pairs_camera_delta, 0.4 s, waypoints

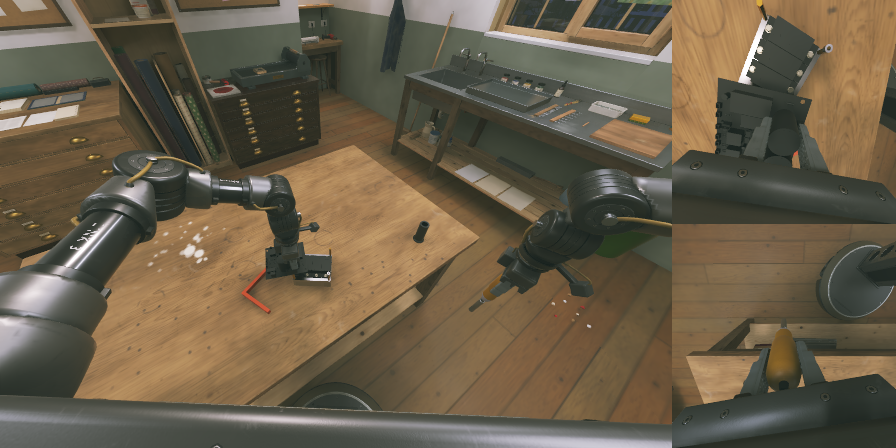R 412 154 563, 0 65 76, -69 54 -47, 34. L -142 123 756, 0 66 75, 22 73 -65, 34. Base. Camera 803, 0 -66 -75

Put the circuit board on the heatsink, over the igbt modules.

R: position x=+0 y=-1 z=-1 rotation rx=-0.1 ry=-0.1 rz=+0.1 grip=-34 | L: position x=+67 y=+2 z=+10 rotation rx=+0.3 ry=+9.6 rz=+10.9 grip=-34 | base forward=+0 left=+0 turn_left=+0.0
